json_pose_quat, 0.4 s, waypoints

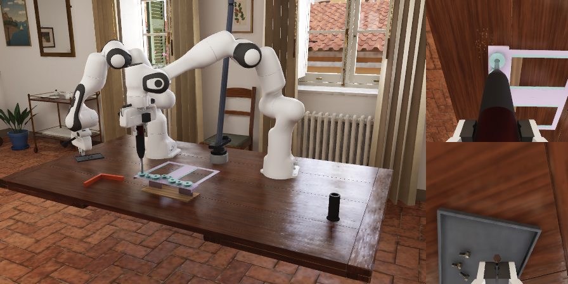R 288 -723 33, 0 1 -100, -37 -93 -1, 2. L 515 -119 273, 0 0 -100, -100 4 0, 37. Camera 1797 916 669, -85 -45 -27, -46 89 -1
{"right": {"position": [0.288, -0.723, 0.033], "rotation": [0.003, -0.982, 0.189, 0.000], "gripper": 0.002}, "left": {"position": [0.515, -0.119, 0.273], "rotation": [0.001, -0.692, 0.722, 0.000], "gripper": 0.037}}

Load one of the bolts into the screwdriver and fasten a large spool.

{"right": {"position": [0.310, -0.673, 0.058], "rotation": [0.066, -0.993, 0.100, 0.002], "gripper": 0.000}, "left": {"position": [0.514, -0.119, 0.270], "rotation": [0.001, -0.692, 0.722, -0.002], "gripper": 0.027}}
